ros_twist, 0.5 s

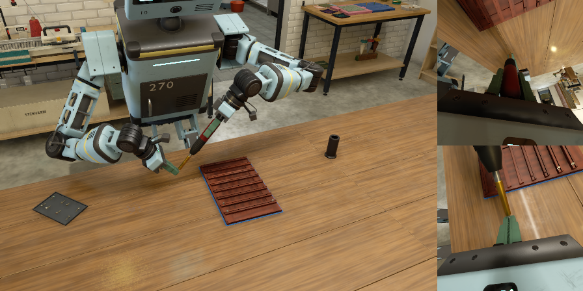R 394 -90 827, 5 64 -77, 100 -8 0, 2. L 405 33 965, -6 -62 -78, 83 -47 31, 30. Base. Camera 1350 -306 1604, -76 30 -57, 36 93 1

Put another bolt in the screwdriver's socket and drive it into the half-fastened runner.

right_twist: {linear: {x: 0.000, y: 0.003, z: -0.005}, angular: {x: 0.15, y: -0.02, z: 0.00}}
right_gripper: {position: 0.000}
left_twist: {linear: {x: 0.001, y: 0.000, z: 0.000}, angular: {x: -0.04, y: -0.65, z: -0.83}}
left_gripper: {position: 0.000}
cmd_vel: {linear: {x: 0.000, y: 0.000}, angular: {z: 0.000}}
